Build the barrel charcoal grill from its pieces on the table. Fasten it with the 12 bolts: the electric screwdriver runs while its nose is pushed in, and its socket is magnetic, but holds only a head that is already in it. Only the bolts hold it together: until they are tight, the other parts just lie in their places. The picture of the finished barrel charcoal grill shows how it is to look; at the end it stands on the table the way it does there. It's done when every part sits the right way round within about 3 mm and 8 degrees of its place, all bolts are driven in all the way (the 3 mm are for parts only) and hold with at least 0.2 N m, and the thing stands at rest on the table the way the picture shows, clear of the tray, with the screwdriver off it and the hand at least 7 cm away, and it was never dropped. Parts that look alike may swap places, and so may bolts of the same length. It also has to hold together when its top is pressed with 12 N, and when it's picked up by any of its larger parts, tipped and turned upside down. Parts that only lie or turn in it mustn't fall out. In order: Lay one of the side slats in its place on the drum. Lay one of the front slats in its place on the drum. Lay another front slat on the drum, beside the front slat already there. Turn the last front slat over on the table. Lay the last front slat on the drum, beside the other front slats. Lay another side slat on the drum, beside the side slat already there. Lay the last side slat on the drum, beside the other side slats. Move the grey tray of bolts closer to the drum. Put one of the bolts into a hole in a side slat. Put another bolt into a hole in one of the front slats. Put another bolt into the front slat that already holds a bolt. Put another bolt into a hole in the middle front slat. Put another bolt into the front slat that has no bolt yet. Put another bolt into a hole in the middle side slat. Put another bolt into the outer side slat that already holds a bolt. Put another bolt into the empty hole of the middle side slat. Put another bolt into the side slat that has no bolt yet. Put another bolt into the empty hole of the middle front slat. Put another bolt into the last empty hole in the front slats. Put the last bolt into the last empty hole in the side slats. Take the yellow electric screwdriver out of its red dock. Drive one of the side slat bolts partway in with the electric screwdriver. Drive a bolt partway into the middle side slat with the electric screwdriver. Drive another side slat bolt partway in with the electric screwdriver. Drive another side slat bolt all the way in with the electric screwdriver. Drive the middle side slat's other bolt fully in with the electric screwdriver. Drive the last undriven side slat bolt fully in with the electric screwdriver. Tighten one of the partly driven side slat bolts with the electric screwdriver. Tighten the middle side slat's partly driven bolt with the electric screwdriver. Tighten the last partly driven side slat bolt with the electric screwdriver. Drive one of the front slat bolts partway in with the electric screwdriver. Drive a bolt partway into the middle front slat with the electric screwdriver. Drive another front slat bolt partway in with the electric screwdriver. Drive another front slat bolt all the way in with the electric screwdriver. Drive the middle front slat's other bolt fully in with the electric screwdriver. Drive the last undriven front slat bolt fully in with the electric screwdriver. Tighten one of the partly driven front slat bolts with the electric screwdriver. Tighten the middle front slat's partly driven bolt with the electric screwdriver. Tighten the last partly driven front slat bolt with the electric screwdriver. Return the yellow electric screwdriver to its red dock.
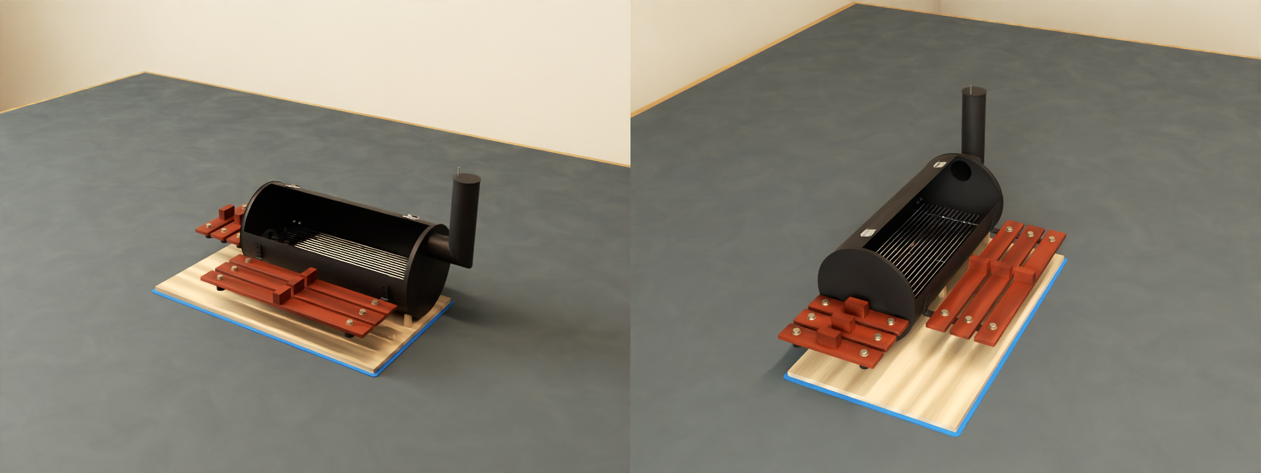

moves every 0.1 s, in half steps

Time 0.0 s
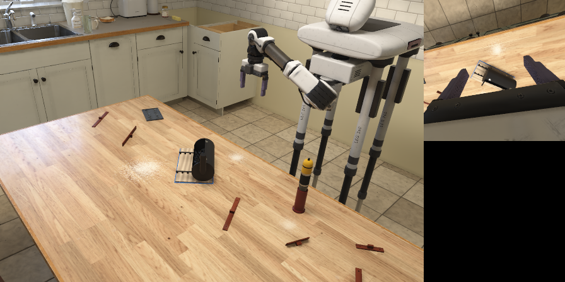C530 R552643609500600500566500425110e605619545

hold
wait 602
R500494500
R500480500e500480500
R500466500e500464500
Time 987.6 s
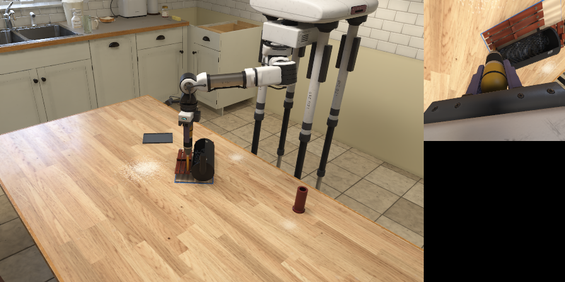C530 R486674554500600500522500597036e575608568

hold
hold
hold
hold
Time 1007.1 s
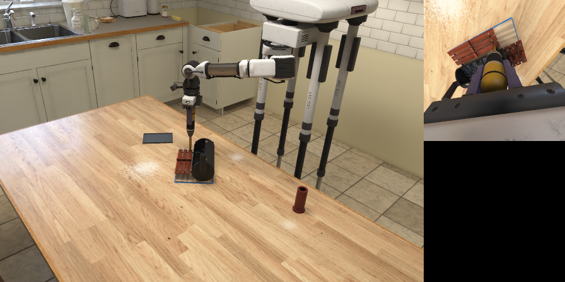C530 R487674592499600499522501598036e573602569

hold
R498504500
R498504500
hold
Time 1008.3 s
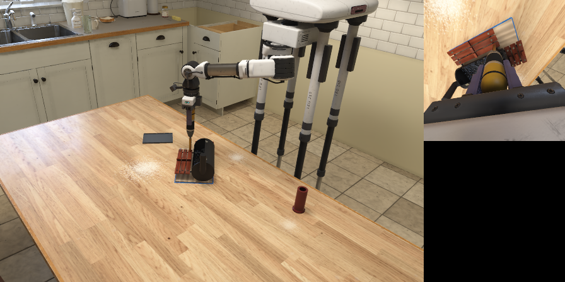C530 R486675592500600500522500598036e573603569

hold
R500506500
hold
R500508500
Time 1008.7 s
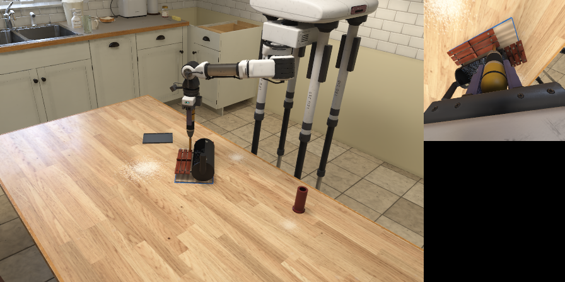C530 R486675592500600500522500598036e573603569

hold
hold
hold
hold
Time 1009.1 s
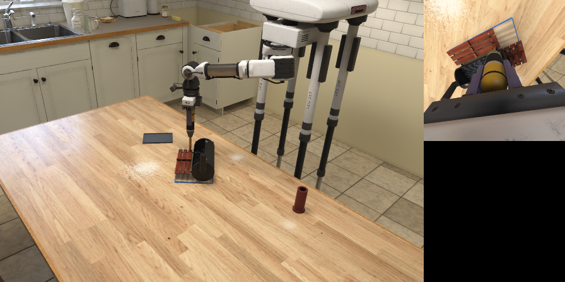C530 R486675592500600500521500598036e573603569

hold
hold
hold
hold
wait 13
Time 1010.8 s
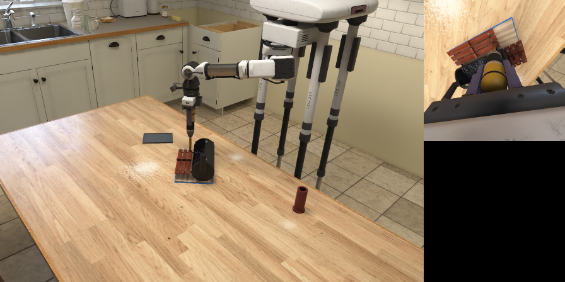C530 R486675592500600500522500598036e573603569

hold
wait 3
R500498500
R500486500
R500480500
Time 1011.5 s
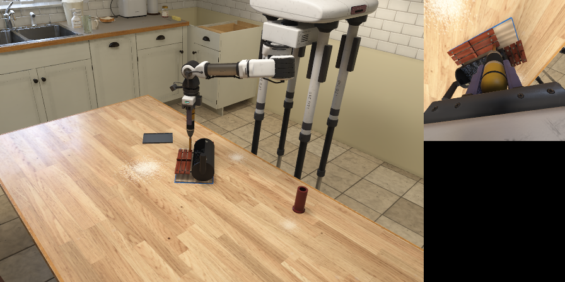C530 R486674592500600500522500598036e573602569

R500478500
R493480497
R478480489
R470488486
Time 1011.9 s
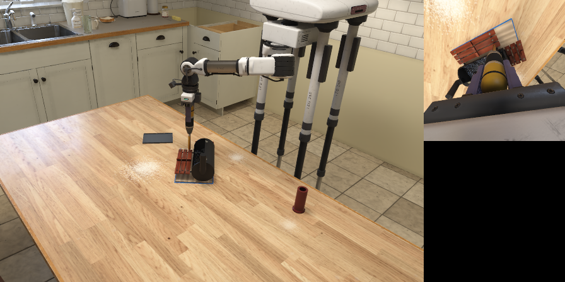C530 R485670591500600500522500598036e572601570

R472502490
R483510494
hold
hold
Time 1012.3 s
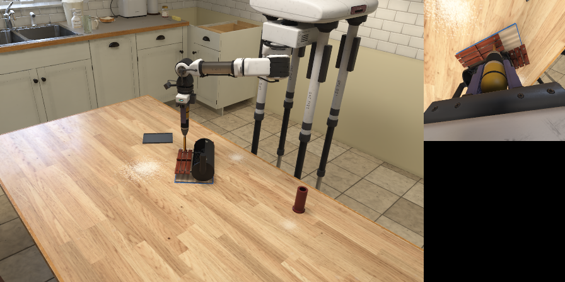C530 R480671590500600500522500598036e568602570

hold
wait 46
R501498504
R501500508
R501502510
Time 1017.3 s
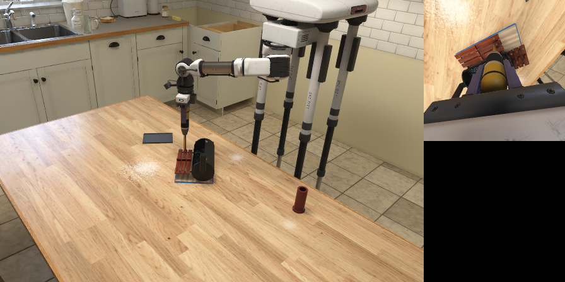C530 R481672590500600500522500598036e568602570

R501502510
R501502510
R503502506
R503502504
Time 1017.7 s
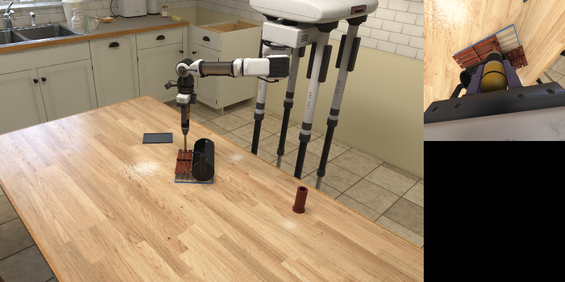C530 R481673592500600500522500598036e568602570

R500502502
R500502500
R500502500
hold
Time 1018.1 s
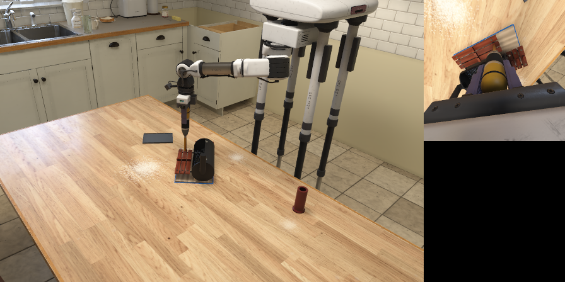C530 R481673592500600500522500598036e568603570

R500504500
R500506500
R500504500
R500504500
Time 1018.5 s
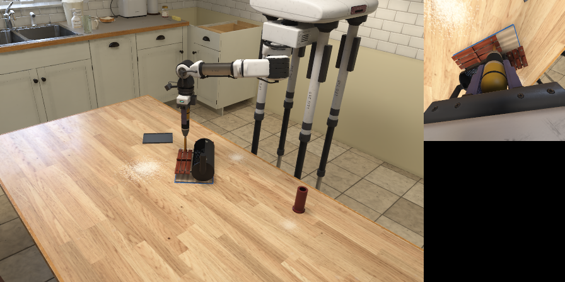C530 R481674592500600500522500598036e568603570

hold
R500504498
R500504498
R502504498
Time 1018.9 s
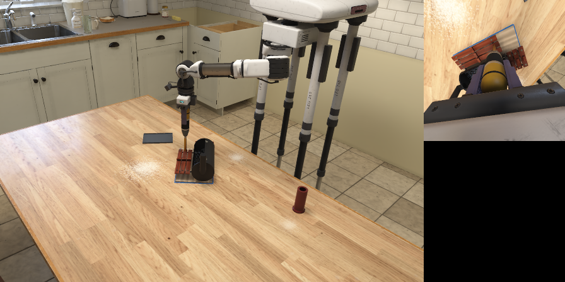C530 R481674592500600500522500598036e568603570

R502504500
hold
R502504502
R500506502
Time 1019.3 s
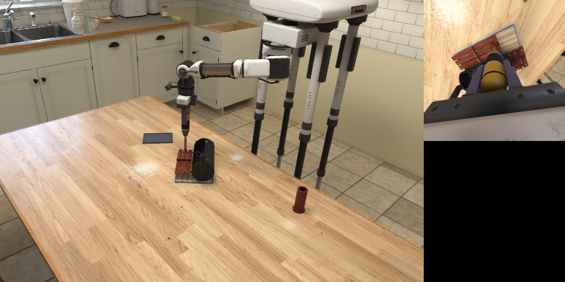C530 R481674592499600500522500598036e568603570

hold
R498504502
R498504500
hold
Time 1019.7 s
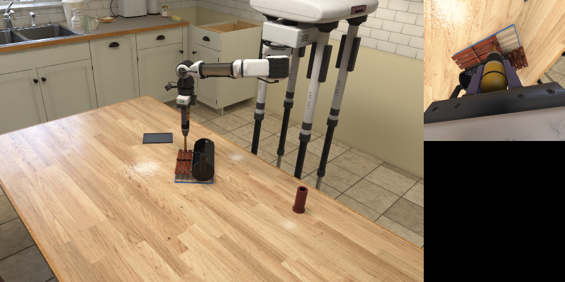C530 R481674592500600499522501598036e567603570

hold
R502506500
hold
hold
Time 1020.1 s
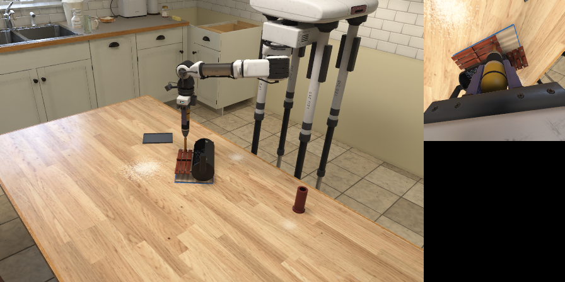C530 R481675592499600500522501598036e568603570

R500506500
hold
hold
R500506500
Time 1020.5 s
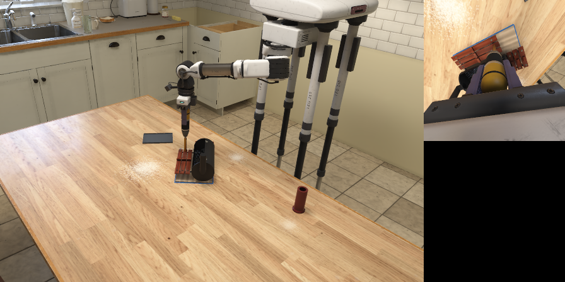C530 R481675592499600500522500598036e568603570

hold
hold
hold
R500506500
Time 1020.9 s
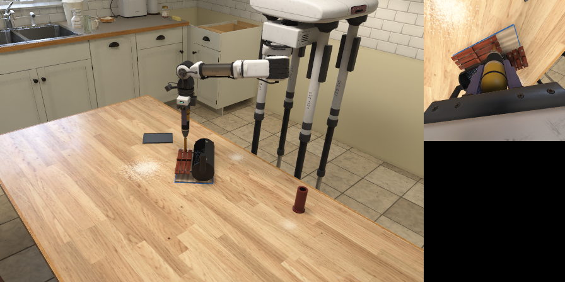C530 R481675592500600500522500598036e568603570

hold
hold
R500506500
hold
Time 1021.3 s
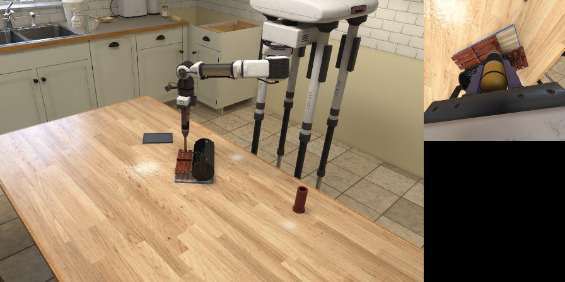C530 R481675592500600500522500598036e568603570

R500506500
hold
hold
hold
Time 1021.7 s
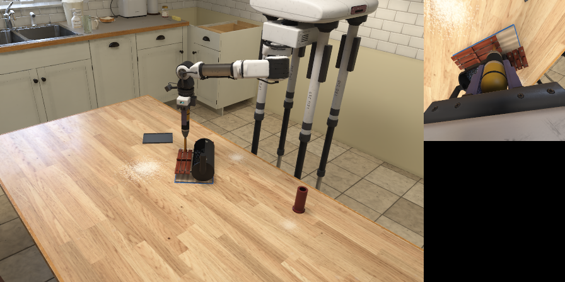C530 R481675592500600500522500598036e568603570

hold
hold
hold
hold
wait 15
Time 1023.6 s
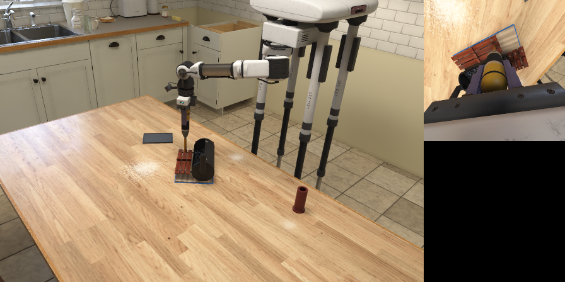C530 R481675592500600500522500598036e568603570

R500500500
R500486500
R500480500
R500478500
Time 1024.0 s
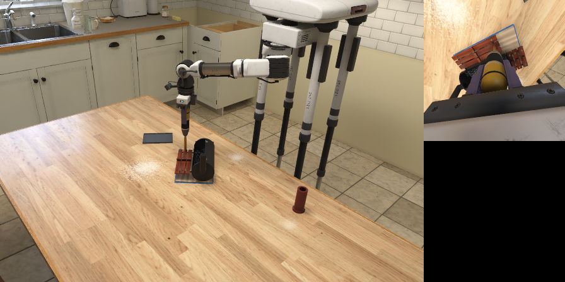C530 R481673592500600500522500598036e568602570

R493480497
R479482491
R468488488
R472502490
